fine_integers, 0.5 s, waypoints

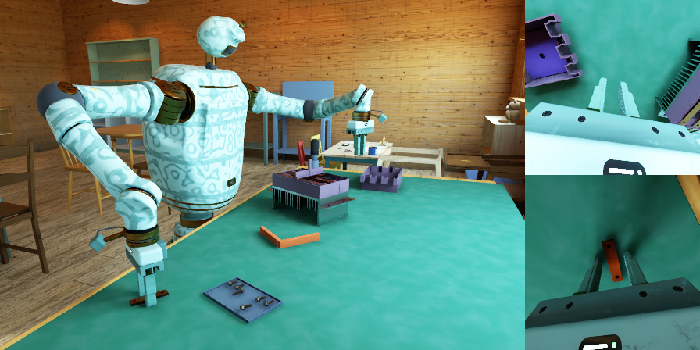R 267 -579 12, -1 0 -100, -85 53 0, 40. L 533 335 182, 0 0 -100, -44 -90 0, 21. Base. Camera 800 -1144 445, -41 88 -23, 91 41 -1
26714,-57921,1224,15130,-27465,-14,3955,53306,33485,18249,-30601,7069,-58,2133,0,0,0

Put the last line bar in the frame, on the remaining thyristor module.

26685,-57842,1244,15134,-27470,-10,0,53310,33488,18246,-30608,7051,-33,2133,7,27,1
